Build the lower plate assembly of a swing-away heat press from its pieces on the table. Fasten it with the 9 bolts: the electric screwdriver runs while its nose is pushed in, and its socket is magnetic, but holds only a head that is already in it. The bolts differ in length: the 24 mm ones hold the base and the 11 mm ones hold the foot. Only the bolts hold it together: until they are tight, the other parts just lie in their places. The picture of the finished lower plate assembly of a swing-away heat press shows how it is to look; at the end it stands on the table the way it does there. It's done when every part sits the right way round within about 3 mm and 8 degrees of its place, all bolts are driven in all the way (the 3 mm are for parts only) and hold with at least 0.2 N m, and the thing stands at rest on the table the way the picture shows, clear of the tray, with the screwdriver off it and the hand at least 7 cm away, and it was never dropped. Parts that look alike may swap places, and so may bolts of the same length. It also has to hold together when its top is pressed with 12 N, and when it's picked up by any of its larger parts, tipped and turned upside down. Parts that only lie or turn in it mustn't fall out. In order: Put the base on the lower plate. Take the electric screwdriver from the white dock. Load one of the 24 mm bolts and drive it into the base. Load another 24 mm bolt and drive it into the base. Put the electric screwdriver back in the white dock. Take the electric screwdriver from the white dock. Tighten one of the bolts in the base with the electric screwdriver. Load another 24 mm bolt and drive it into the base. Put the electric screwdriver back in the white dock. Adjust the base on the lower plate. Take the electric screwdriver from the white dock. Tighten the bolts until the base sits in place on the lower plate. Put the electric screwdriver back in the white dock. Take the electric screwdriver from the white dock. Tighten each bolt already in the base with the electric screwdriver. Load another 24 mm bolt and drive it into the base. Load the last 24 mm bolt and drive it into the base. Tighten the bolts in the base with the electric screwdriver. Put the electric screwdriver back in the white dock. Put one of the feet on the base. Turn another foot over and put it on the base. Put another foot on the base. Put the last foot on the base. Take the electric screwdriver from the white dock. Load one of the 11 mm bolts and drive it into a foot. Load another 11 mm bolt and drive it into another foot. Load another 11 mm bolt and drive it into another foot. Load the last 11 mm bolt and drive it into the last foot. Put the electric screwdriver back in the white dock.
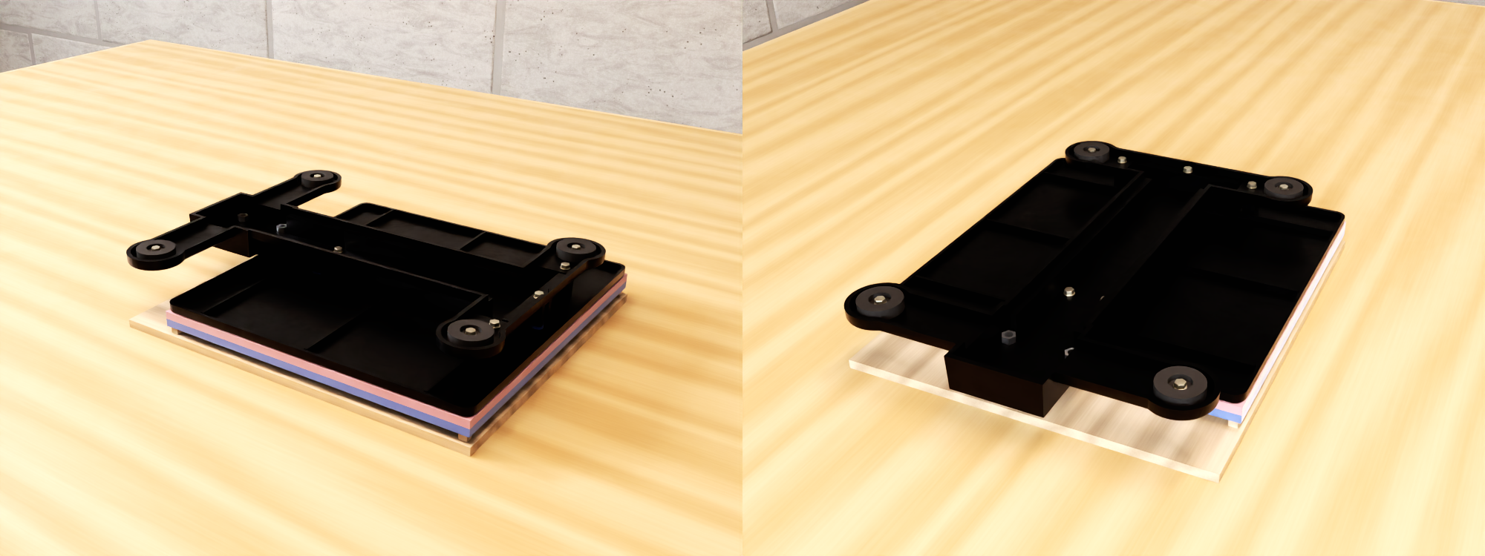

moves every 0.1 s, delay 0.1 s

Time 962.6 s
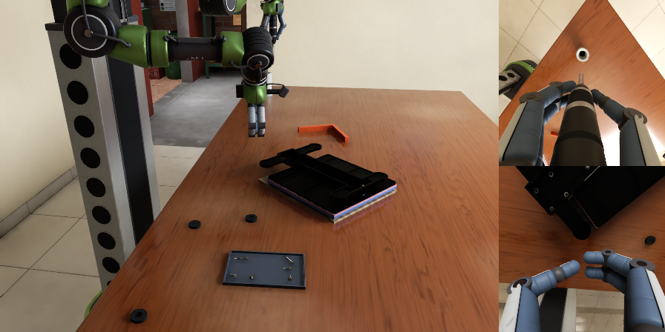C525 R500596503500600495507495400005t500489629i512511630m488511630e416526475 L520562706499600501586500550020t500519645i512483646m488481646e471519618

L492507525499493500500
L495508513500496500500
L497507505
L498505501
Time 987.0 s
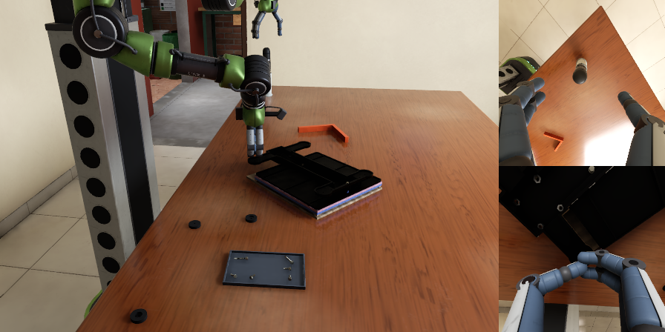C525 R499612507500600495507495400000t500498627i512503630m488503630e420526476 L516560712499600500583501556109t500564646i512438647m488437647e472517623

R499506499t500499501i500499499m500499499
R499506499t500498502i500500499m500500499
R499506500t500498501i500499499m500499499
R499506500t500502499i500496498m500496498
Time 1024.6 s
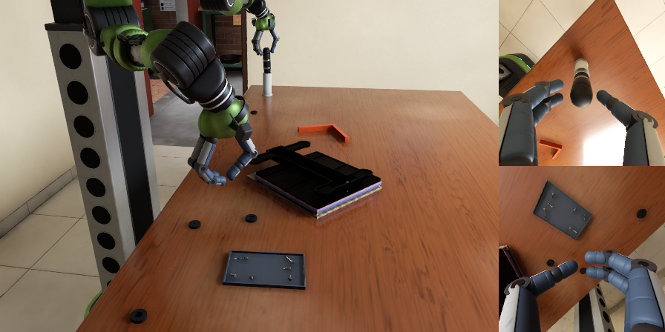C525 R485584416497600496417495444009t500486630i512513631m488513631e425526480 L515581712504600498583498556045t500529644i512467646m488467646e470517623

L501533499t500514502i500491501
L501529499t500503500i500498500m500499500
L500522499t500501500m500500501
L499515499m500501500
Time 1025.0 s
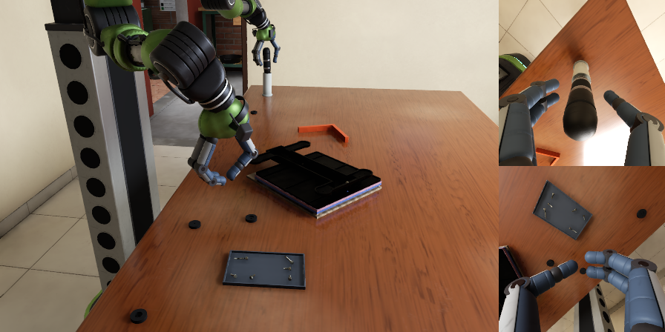C525 R485584416497600496417495444009t500486630i512513631m488513631e425526480 L515591712504600498583498556066t500542645i512459646m488459647e471516625

L499508499
hold
Lm500499500
Lm500499500
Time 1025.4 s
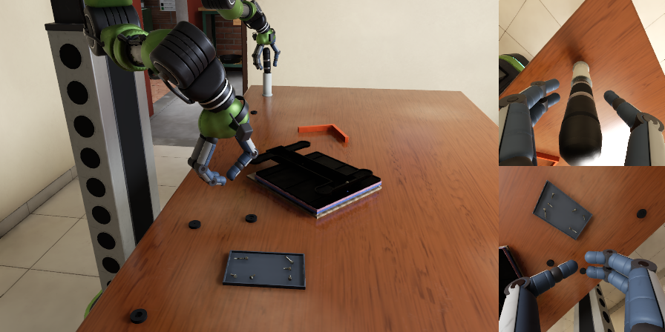C525 R485584416497600496417495444009t500486630i512513631m488513631e425526480 L515593712504600498583498556066t500542645i512459646m488459646e471515625

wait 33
L499500499
L499502499
L499504499
L499505499
L499505499
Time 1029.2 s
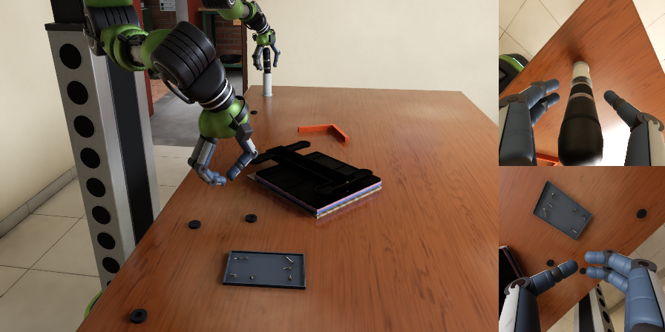C525 R485584416497600496417495444009t500486630i512513631m488513631e425526480 L515594712504600498583498556066t500542645i512459646m488459646e471515625

L499504499
L499504499
L499503499
L499503499
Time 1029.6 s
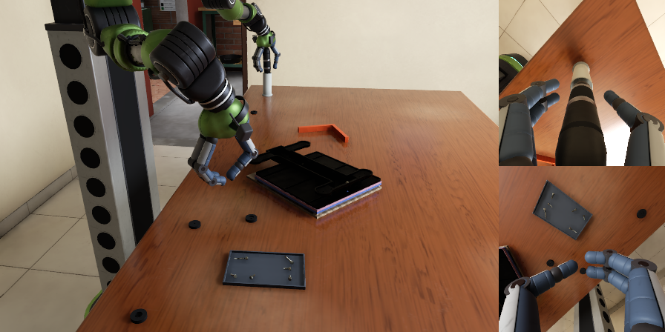C525 R485584416497600496417495444009t500486630i512513631m488513631e425526480 L515596712504600498583498556066t500542645i512459646m488459646e471515626

L499503500
L499503500
L499503500
L499503499
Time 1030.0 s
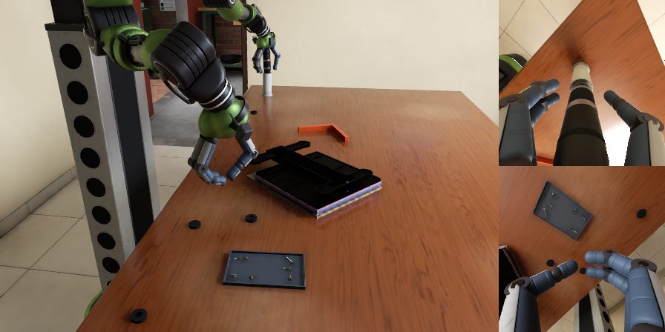C525 R485584416497600496417495444009t500486630i512513631m488513631e425526480 L515597712504600498583497556066t500542645i512459646m488459646e471515626

L499504499
L499499499
hold
hold
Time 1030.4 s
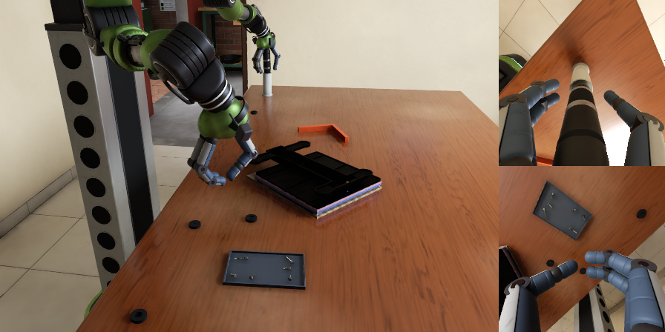C525 R485584416497600496417495444009t500486630i512513631m488513631e425526480 L515597712504600498583497556066t500542645i512459646m488459646e472515626

hold
hold
hold
hold
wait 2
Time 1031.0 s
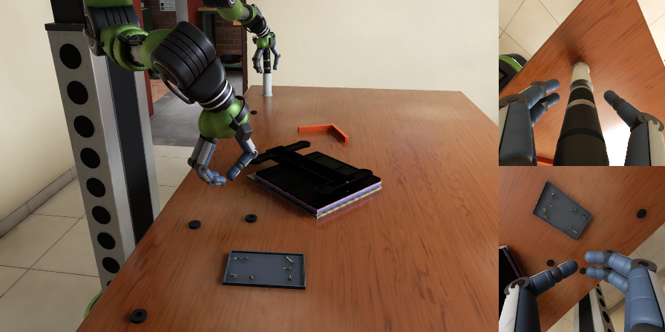C525 R485584416497600496417495444009t500486630i512513631m488513631e425526480 L515597712504600498583497556066t500542645i512459646m488459646e471515626

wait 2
Lt500496500i500503500m500503500
Lt500488500i500512500m500512500
L499499499500500499500t500495500i500505500m500505500
Lt500495500i500505500m500505500
Lt500495500i500505500m500505500
Lt500495500
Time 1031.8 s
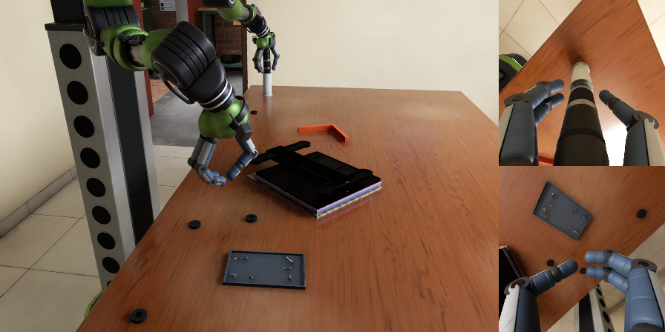C525 R485584416497600496417495444009t500486630i512513631m488513631e425526480 L515597712505600498583497556051t500534645i512466647m488466647e471515626

Lt500495500i500505500m500505500
Lt500495500i500505500m500505500
Lt500495500i500505500m500505500
Lt500495500i500505500m500505500
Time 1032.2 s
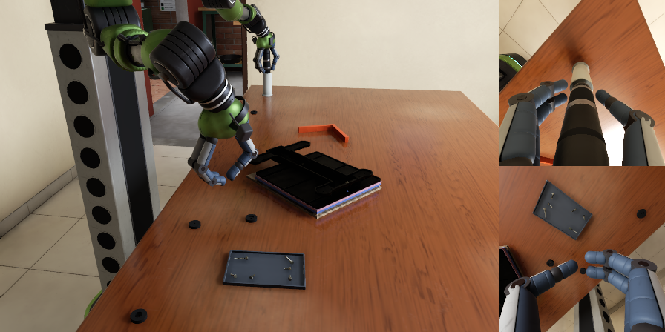C525 R485584416497600496417495444009t500486630i512513631m488513631e425526480 L515597712505600498583497556038t500528645i512473647m488472647e471515626

Lt500495500i500505500m500505500
Lt500495500i500505500m500505500
Lt500500501i500505500m500505500
L499500499t500501500i500505500m500505500
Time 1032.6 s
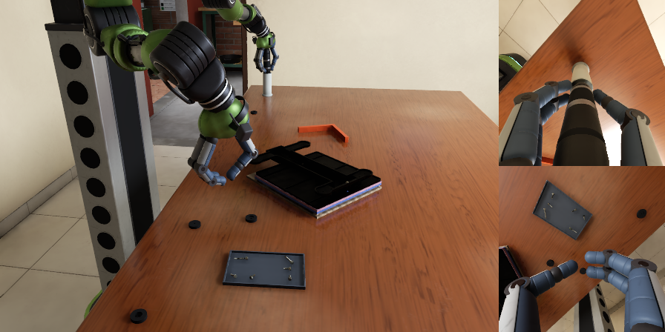C525 R485584416497600496417495444009t500486630i512513631m488513631e425526480 L515597712505600498583497556028t500523646i512478647m488478647e471515626

Li500505500m500505500
Lt500493498i500504499m500504499
Lt500480493i500513495m500513495
Lt500469485i500522490m500522490
Lt500466482i500525488m500525488
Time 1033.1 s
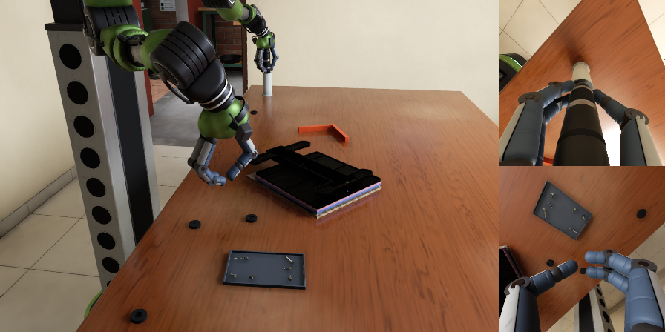C525 R485584416497600496417495444009t500486630i512513631m488513631e425526480 L515597712505600498583497556022t500521645i512482646m488482646e471515626

Li500525488m500525488
Li500525489
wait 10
L499497499
L499495499
L499490499
L498485499
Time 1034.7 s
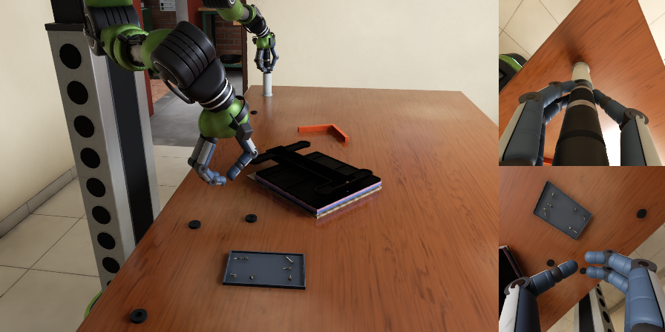C525 R485584416496600496417495444009t500486630i512513631m488513631e425526480 L515596712505600498583497556021t500521645i512483646m488483646e471515626

L498478500
L497471500
L498464500
L498459500
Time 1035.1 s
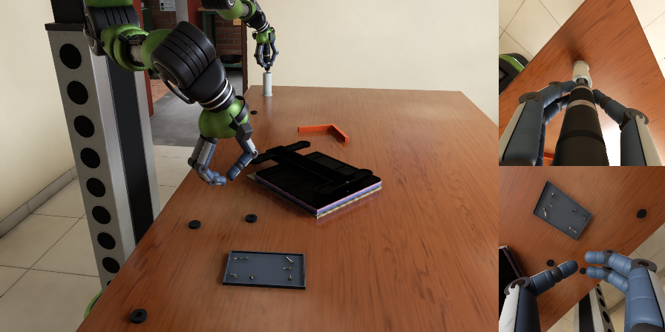C525 R485584416496600496417495444009t500486630i512513631m488513631e425526480 L515589712505600498583497556021t500521645i512483646m488483646e470516624

L498454500
L498451500i500524489
L498452499
L497456499
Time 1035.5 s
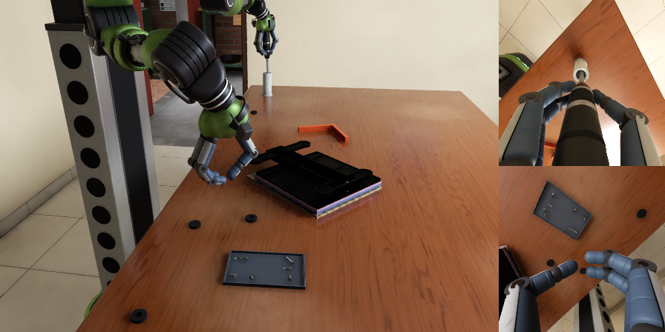C525 R485584416496600496417495444009t500486630i512513631m488513631e425526480 L515575712505600498583497556021t500521645i512483646m488483646e470517622

L497465499
L498474499
L498484499
hold
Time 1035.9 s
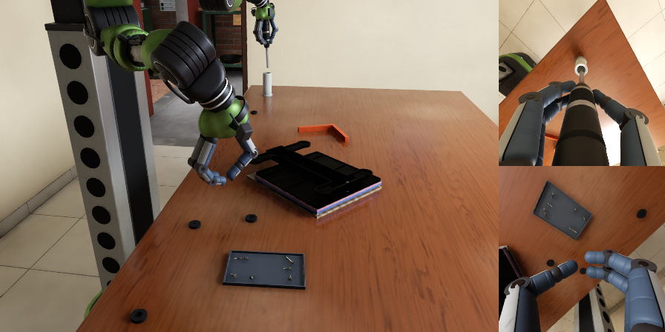C525 R485584416496600496417495444009t500486630i512513631m488513631e425526480 L515566712505600498583497556021t500521645i512483646m488483646e470517622

hold
hold
hold
hold
hold
hold
hold
hold
hold
hold
hold
hold
hold
hold
hold
hold
hold
hold
hold
hold
hold
hold
hold
hold
hold
hold
hold
hold
hold
Lm500525489
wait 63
L499497498
L500497494
L501496487501501500500
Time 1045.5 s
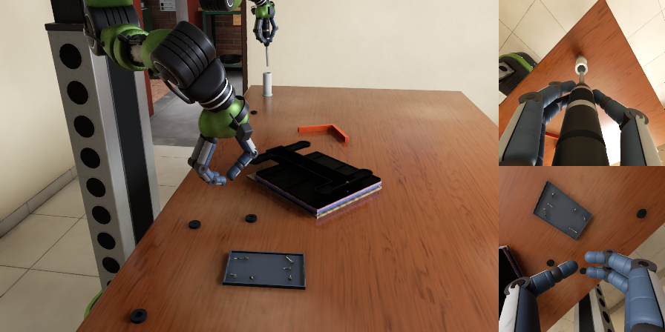C525 R485584416496600496417495444009t500486630i512513631m488513631e425526480 L515566712505600498583497556021t500521645i512483646m488483646e470517622

L502496477502502499500i500524490
L504495466503504499500
L506494454504506499500
L508494446504507499500
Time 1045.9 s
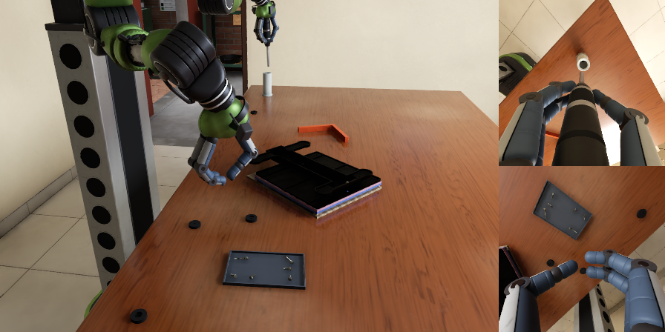C525 R485584416496600496417495444009t500486630i512513631m488513631e425526480 L516565705506600500584495554021t500521645i512483646m488483646e468521614

L508493441503508499500
L508493438502509499500
L508493437501509499500
L508494436501510500500
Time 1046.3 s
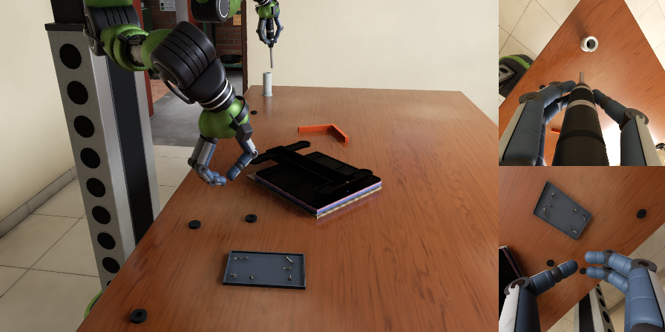C525 R485584416496600496417495444009t500486630i512513631m488513631e425526480 L518563690506600503588493547021t500521645i512483646m488483646e465524603

L508494436500511500500
L508494436500511500500
L508494436499512500500
L508494437499513501500
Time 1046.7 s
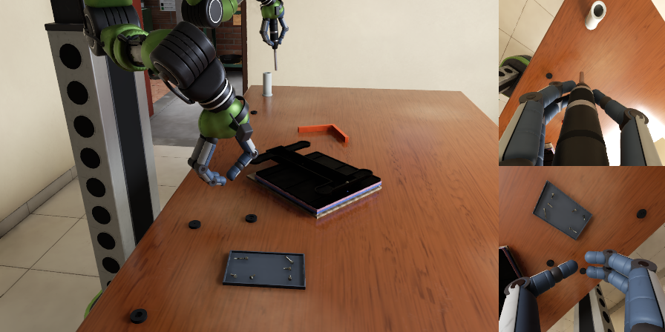C525 R485584416496600496417495444009t500486630i512513631m488513631e425526480 L522562668507600504593492536021t500521645i512483646m488483646e458526586

L508494437499514501500
L508494437499514501500
L508494437498515501500
L509494437498516501500
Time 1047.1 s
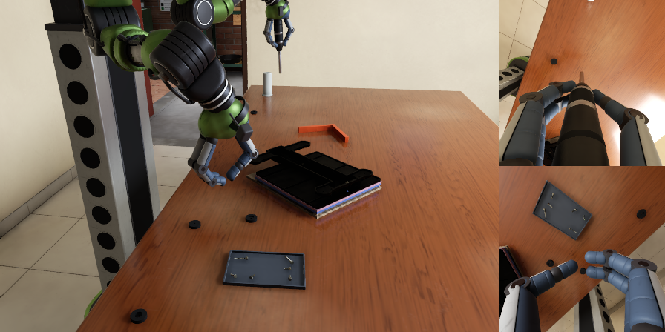C525 R485584416496600496417495444009t500486630i512513631m488513631e425526480 L525560648506600502597494522021t500521645i512483646m488483646e452526577

L510494437498518501500
L510494437498519502500
L509494437498519502500
L508494437499520502500
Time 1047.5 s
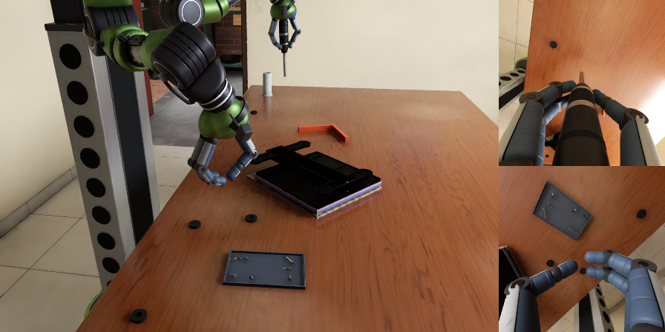C525 R485584416496600496417495444009t500486630i512513631m488513631e425526480 L528559631504600500600496506021t500521645i512483646m488483646e447525574

L508493437499521501500
L509493437499522501500
L509494437499523501500
L509496437499523501500
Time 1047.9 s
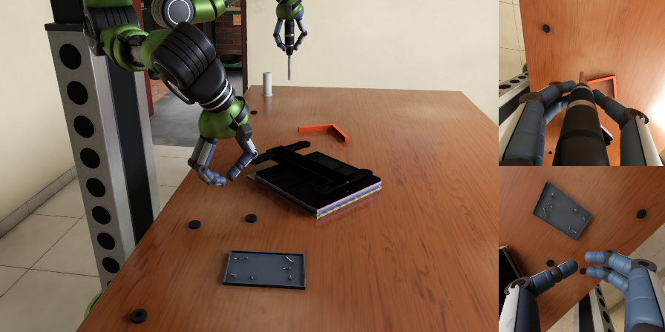C525 R485584416496600496417495444009t500486630i512513631m488513631e425526480 L532557609502600499598498481020t500521645i512483646m488483646e439524574

L509499437499523500500
L509500437499523500500
L509502437499523499500
L509504437499523499500
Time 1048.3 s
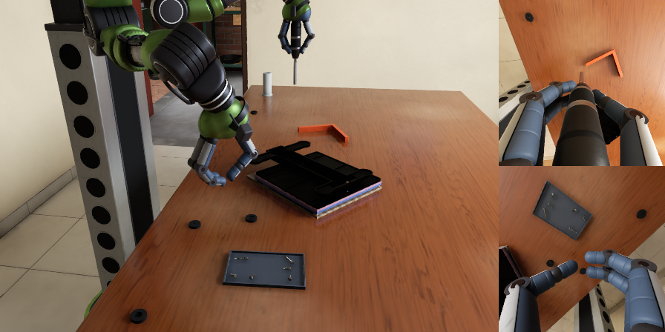C525 R485584416496600496417495444009t500486630i512513631m488513631e425526480 L535557590501600499591499458020t500521645i512483646m488483646e438524579

L509506438499523498500
L509507438499522498500
L509507438499521497500
L509507437499521497500
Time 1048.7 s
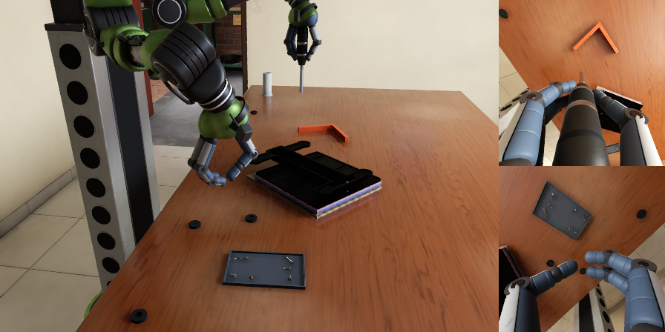C525 R485584416496600496417495444009t500486630i512513631m488513631e425526480 L538559570502600499578498437020t500521645i512483646m488483646e440525584

L509507437499520497500
L509507436499519497500
L510506437499518497500
L510506437499517498500
